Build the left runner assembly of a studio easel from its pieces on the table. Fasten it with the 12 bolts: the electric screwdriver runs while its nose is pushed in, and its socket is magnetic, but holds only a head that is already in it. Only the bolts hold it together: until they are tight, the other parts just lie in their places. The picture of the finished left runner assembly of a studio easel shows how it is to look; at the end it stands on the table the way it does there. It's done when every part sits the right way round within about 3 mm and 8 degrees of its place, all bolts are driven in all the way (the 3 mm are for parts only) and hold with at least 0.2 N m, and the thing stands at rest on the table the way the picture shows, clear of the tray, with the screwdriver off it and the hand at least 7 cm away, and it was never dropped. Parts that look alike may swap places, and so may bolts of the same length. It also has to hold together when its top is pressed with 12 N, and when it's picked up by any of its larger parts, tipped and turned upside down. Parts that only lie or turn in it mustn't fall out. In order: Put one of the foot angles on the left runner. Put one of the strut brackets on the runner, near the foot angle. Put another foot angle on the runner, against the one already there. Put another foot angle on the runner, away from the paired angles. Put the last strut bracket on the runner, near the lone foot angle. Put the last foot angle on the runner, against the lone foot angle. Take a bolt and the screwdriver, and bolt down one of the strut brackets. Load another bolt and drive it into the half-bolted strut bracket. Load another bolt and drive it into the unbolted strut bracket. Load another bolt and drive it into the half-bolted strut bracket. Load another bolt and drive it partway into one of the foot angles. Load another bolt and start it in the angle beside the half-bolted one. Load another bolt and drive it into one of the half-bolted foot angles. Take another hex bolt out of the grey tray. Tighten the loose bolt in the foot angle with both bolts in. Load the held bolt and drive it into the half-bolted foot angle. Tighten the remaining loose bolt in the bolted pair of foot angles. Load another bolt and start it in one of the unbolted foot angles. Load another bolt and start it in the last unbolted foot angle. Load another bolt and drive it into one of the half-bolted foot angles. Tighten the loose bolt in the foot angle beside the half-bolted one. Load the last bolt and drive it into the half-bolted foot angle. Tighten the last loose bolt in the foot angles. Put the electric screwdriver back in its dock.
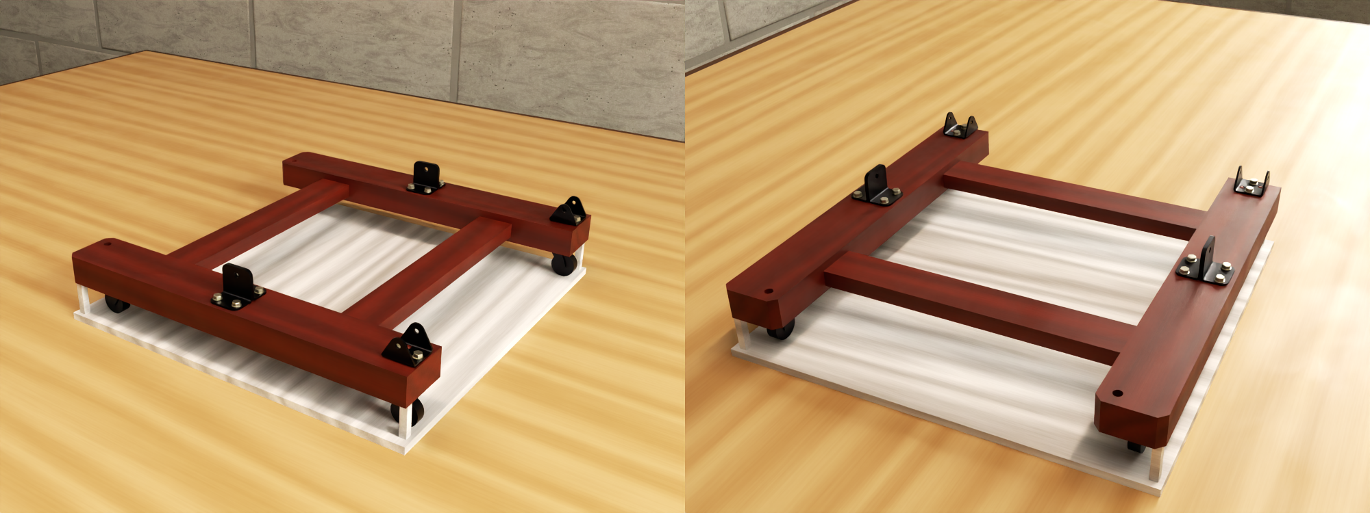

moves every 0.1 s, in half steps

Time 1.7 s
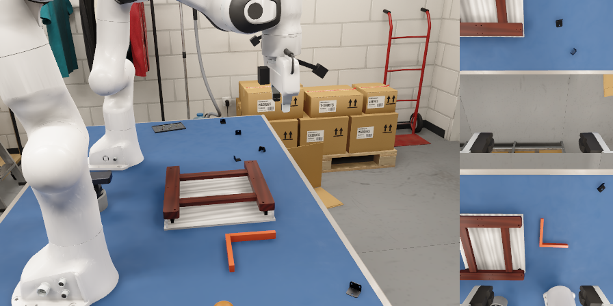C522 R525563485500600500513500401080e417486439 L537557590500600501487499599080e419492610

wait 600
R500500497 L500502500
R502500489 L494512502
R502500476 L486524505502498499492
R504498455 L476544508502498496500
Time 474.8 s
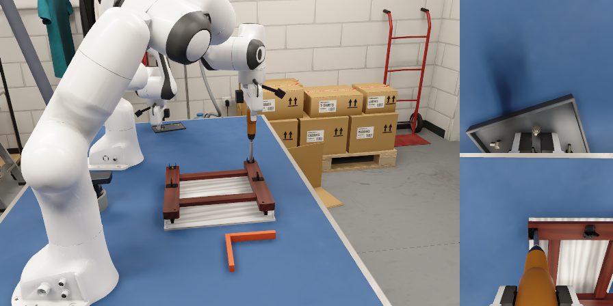C522 R511597570499600499513499401035e463512466 L405650707500600500501500600008e396501660

hold
hold
hold
hold
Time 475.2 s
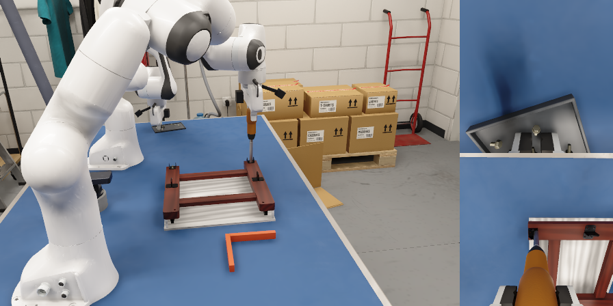C522 R511597570499600499513499401035e463512466 L405650707500600500501500600008e396501660

hold
hold
hold
hold
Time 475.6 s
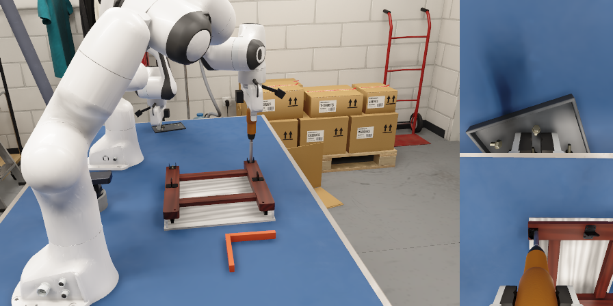C522 R511597570499600499514499401035e463512465 L405650707500600500501500600008e396501660

hold
hold
hold
hold
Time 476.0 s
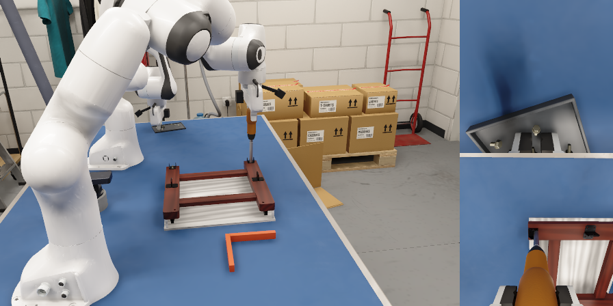C522 R511597570499600499513499401035e463512465 L405650707500600500501500600008e396501660

hold
hold
hold
hold
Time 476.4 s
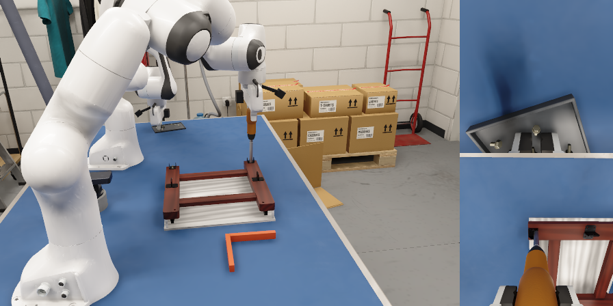C522 R511597570499600499513499401035e463512466 L405650707500600500501500600008e396501660

hold
hold
hold
hold
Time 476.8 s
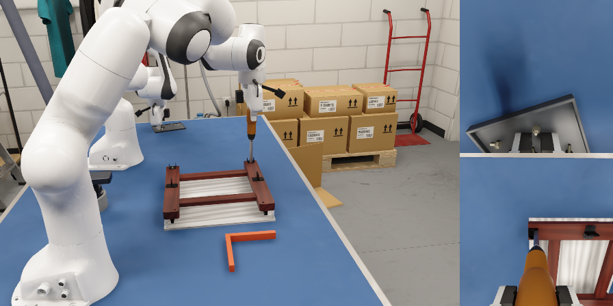C522 R511597570499600499513499401035e463512466 L405650707500600500501500600008e396501660

hold
hold
hold
hold
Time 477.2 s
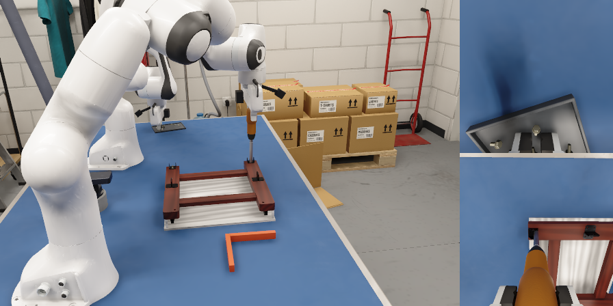C522 R511597570499600499513499401035e463512466 L405650707500600500501500600008e396501660

hold
hold
hold
hold
